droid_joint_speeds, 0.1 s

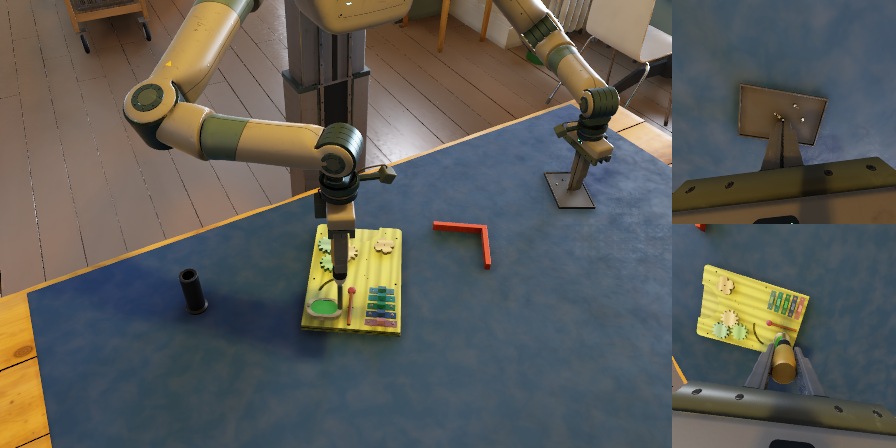R joints 53 51 -63 104 -112 92 -17, 571 -326 944, 1 1 -100, 90 -43 1, 34. L joints 13 44 -25 97 40 -91 103, 499 439 776, 2 8 -100, -98 17 0, 2. Torso joints 846. Base. Camera 1206 -673 1736, -64 34 -69, 47 88 0

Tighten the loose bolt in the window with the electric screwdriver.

[0.00, -0.01, 0.00, -0.02, -0.01, -0.01, -0.01, 1.00, 0.00, 0.00, 0.00, 0.00, 0.00, 0.00, 0.00, 1.00, 0.000, 0.000, 0.000, 0.00]
